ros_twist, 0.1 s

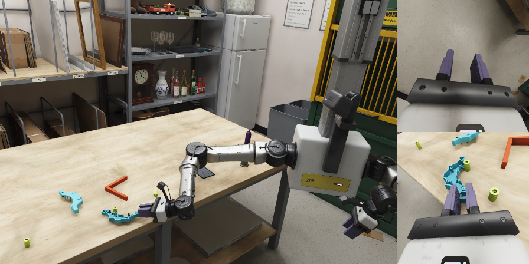R 445 -750 44, 6 -97 -23, -100 -6 0, 15. L 423 24 102, -8 -42 -91, -99 16 1, 36. Base. Camera 1425 -402 834, -91 -14 -39, -18 98 7

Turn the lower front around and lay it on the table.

right_twist: {linear: {x: -0.050, y: 0.057, z: -0.010}, angular: {x: -0.03, y: -0.01, z: -0.20}}
right_gripper: {position: 0.000}
left_twist: {linear: {x: 0.000, y: 0.000, z: 0.000}, angular: {x: 0.00, y: 0.00, z: 0.00}}
left_gripper: {position: 0.036}
cmd_vel: {linear: {x: 0.000, y: 0.000}, angular: {z: 0.00}}
